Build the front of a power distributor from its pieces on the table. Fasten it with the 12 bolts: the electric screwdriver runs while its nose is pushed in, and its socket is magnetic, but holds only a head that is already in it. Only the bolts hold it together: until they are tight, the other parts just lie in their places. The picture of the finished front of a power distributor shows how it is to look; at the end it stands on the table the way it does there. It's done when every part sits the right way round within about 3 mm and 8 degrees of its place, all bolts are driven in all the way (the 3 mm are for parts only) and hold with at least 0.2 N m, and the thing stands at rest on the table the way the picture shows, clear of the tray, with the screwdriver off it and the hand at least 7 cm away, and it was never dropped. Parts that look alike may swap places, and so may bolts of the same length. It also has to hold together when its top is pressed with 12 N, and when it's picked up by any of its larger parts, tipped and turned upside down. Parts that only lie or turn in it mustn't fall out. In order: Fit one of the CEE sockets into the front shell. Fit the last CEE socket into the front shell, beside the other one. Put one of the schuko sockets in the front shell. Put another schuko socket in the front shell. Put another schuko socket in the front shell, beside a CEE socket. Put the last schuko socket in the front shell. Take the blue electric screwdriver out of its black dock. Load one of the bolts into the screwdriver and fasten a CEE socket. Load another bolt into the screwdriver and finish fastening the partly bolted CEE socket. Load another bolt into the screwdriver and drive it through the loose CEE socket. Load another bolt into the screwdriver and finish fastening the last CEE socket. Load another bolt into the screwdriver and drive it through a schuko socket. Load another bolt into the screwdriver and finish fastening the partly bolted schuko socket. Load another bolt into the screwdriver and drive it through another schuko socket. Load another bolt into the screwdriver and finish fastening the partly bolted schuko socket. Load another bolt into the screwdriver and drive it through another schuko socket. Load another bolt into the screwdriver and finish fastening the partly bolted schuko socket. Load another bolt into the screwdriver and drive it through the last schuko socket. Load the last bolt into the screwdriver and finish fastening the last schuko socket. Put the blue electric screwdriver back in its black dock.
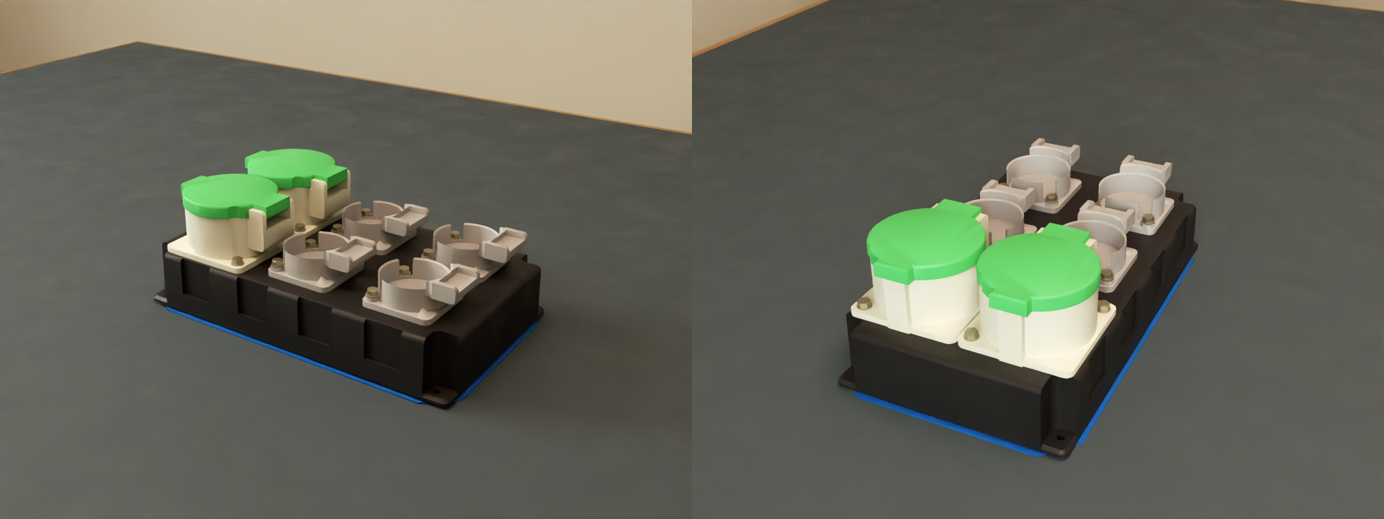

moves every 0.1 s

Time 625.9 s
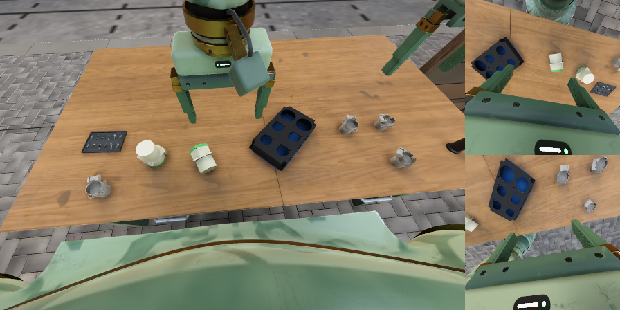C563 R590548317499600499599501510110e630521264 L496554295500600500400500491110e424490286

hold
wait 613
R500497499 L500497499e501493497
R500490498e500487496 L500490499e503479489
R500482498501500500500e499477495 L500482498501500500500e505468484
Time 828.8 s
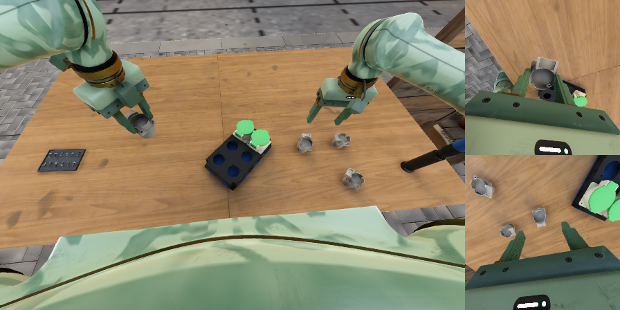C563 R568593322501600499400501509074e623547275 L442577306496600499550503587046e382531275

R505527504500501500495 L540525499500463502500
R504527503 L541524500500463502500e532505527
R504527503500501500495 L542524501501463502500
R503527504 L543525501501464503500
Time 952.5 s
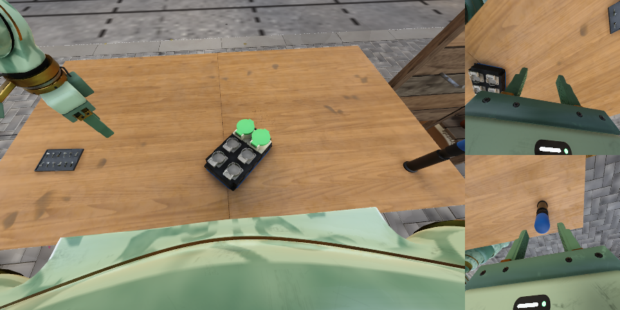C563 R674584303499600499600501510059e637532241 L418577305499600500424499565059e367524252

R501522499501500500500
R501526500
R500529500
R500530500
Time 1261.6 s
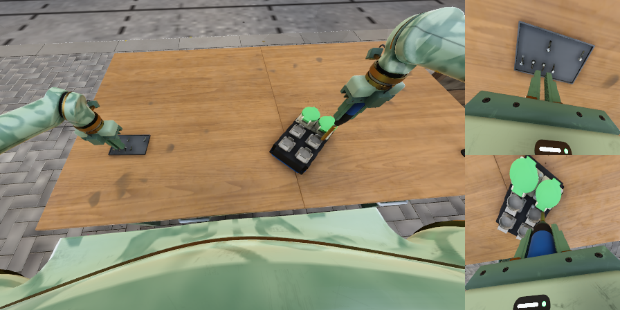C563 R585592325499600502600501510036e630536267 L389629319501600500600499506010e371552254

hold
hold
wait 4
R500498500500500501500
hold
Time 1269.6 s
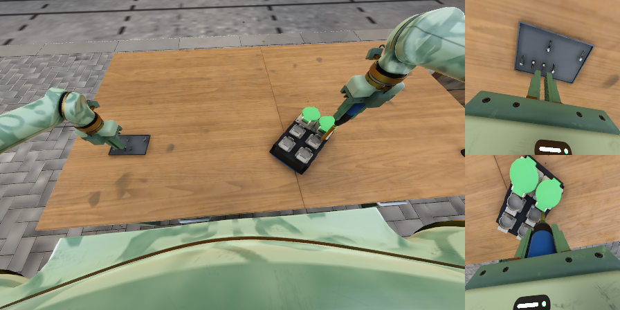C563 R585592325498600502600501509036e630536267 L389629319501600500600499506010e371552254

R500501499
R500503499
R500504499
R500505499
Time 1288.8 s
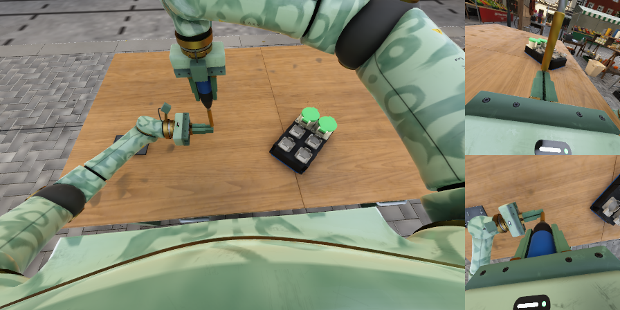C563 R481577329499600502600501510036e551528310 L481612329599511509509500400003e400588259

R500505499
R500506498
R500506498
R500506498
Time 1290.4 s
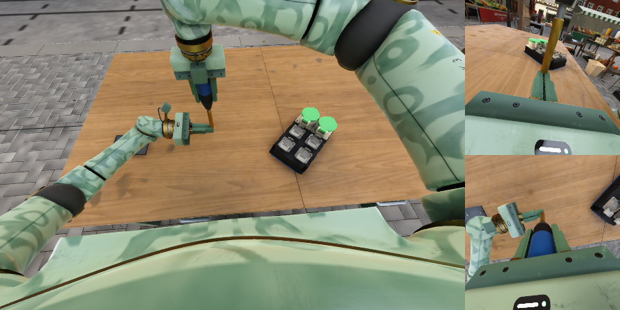C563 R481578329499600502600500509036e551529310 L481612329599511509509500400002e400588259

hold
hold
hold
hold
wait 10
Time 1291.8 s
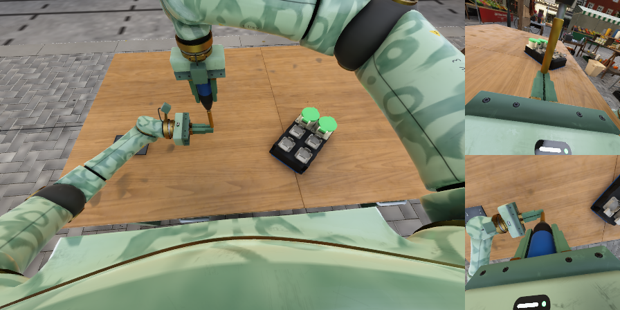C563 R481578329499600502600500509036e551529310 L481612329599511509509500400002e400588259

hold
hold
hold
hold
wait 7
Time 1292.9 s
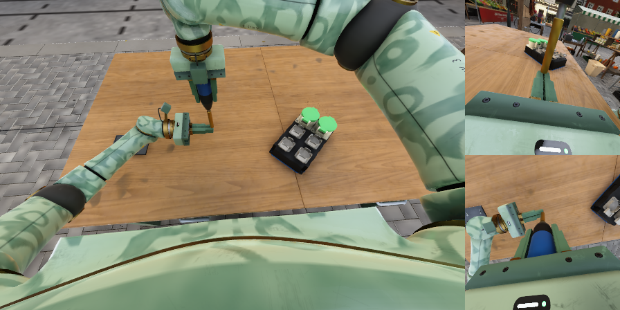C563 R481578329499600502600500509036e551529310 L481612329599511509509500400002e400588259

hold
hold
hold
hold
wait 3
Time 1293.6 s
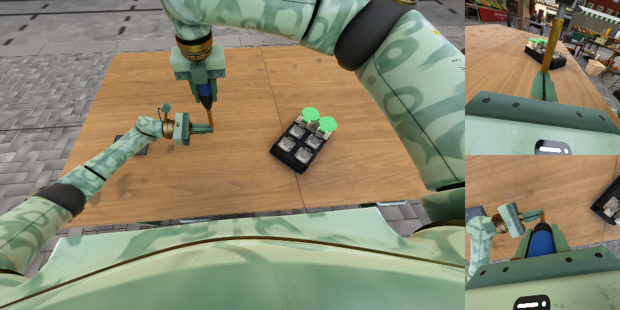C563 R481578329499600502600500510036e551529310 L481612329599511509509500400003e400588259

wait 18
L500499500500500500515
L500499500500500500513
hold
hold
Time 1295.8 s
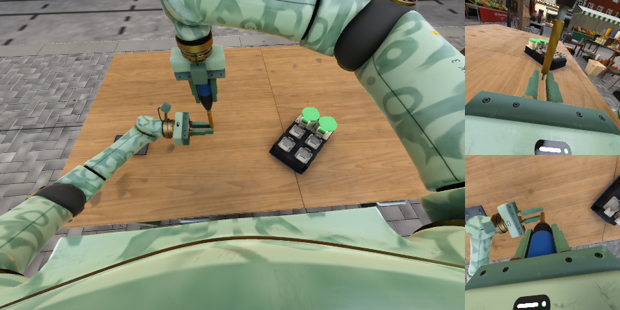C563 R481578329499600501600501510036e551529310 L481612329599511509509500400016e400588259

hold
hold
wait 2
R501496499 L498499499
R502493499 L493499499
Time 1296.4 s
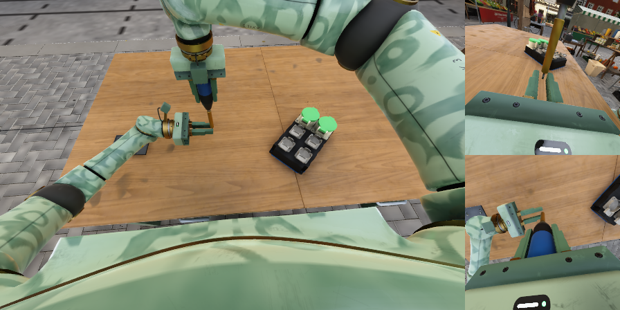C563 R481577329499600502600501510036e551529310 L481612329599511509509500400016e400588259

R510489498 L482500499497499502500
R521486496 L469500498493498506500
R532488494 L459501497489497511500
R541494493e541500500 L452504496483495516500
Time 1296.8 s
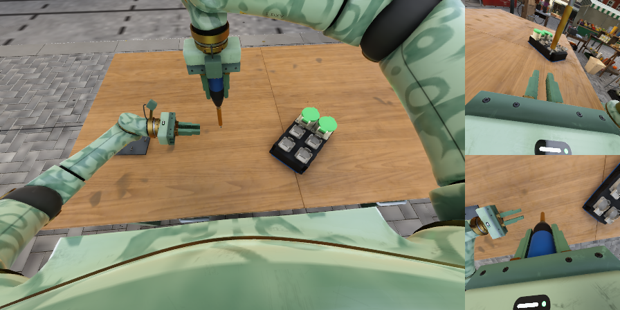C563 R491573327499600502600501510036e559525311 L467613328597523510513489401016e392583256

R546501492 L450507496479492519500
R550504493 L448510495477490521500
R550503493 L447509495478488522500
R550504492 L445509496479486522500
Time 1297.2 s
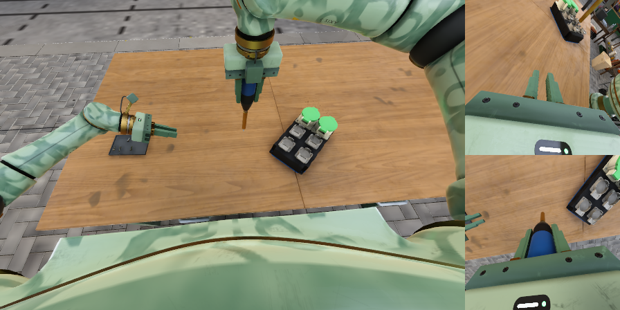C563 R511574324499600502600501510036e579527308 L444616326583554513536466413016e378569253

R549504492 L445508496480484522494
R549504493e545509482 L446507496480483523500
R548504493 L448508495481482523500
R549504491 L447509493482481523500
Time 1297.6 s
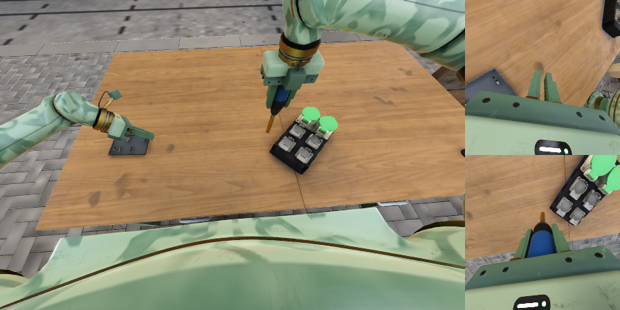C563 R532576321499600502600501510036e598529301 L421619324558581512567461437009e371558250

R548503490 L446510492483480523500
R548503491 L445510492484480523500
R547503492 L445510493486479523500
R547504493 L446509494489478524500
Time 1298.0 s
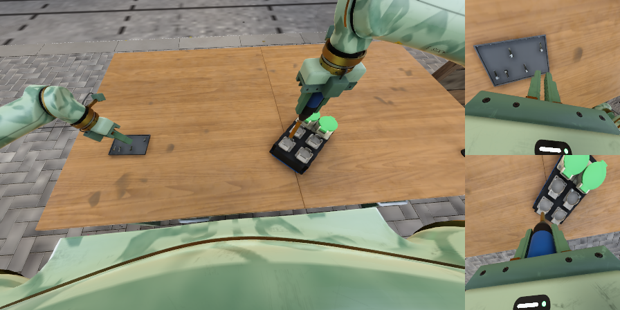C563 R551578318499600502600501510036e615531288 L398622320526597505592477469009e369552250

R542507493 L452509495491480522500
R535512494 L460512496493483519500
R524513496 L472514497496489513500
R512511498 L485512499498494507500
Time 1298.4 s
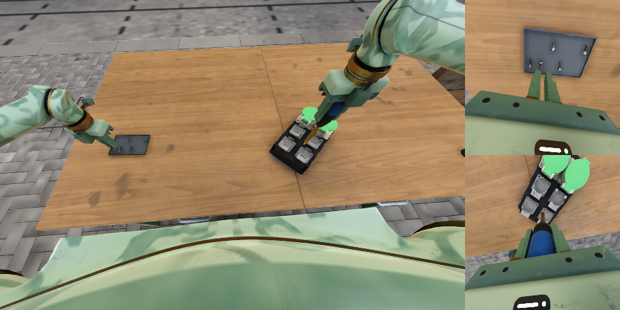C563 R564582316499600501600501509036e624534277 L384626319503600501599497490009e369551252

R505507499 L494509499499498503500
hold
hold
hold
hold
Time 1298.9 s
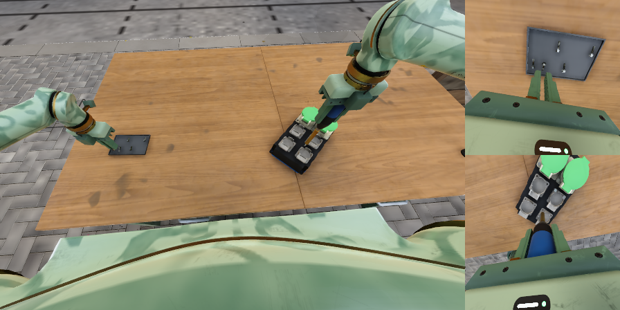C563 R565585316499600501600501510036e625535276 L383628319500600500600499492009e370552252

hold
hold
hold
hold
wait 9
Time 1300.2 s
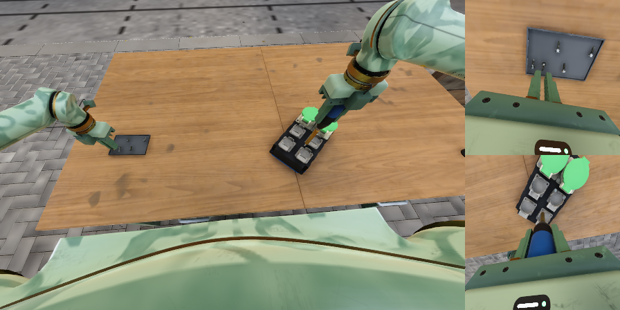C563 R565584316499600501600501510036e625535276 L383628319501600500600499492009e370552252

hold
hold
hold
hold
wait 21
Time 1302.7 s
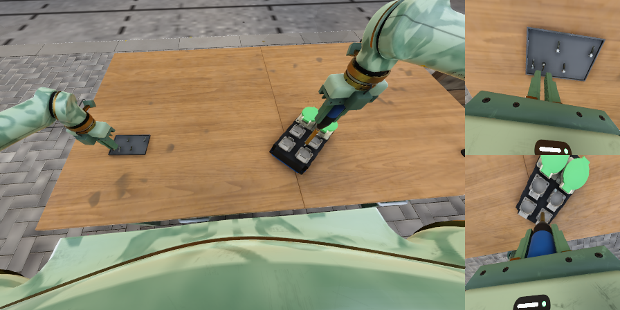C563 R565584316499600501600501510036e625535276 L383628319501600500600499492009e370552252

hold
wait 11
R500499499
R500502500
R499506501
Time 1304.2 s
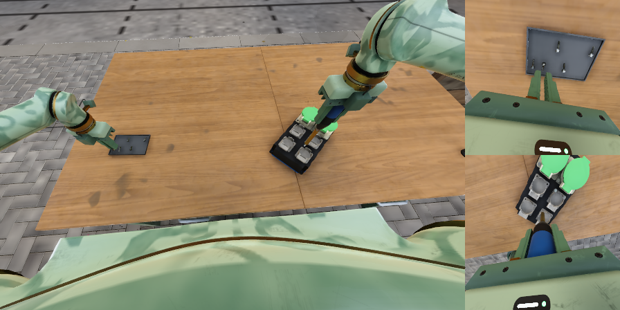C563 R565585316499600502600501510036e625535276 L383628319501600500600499492009e370552252

R499508501
R500508501
R500506500
R500504499
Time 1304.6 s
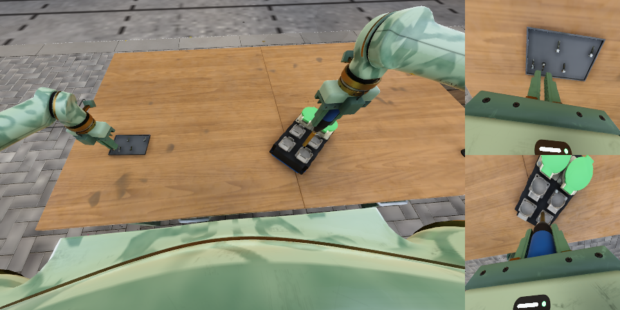C563 R565589317499600501600501509036e624537276 L383628319501600500600499492009e370552252

R501504499
R501504499
R500503499
R500505499
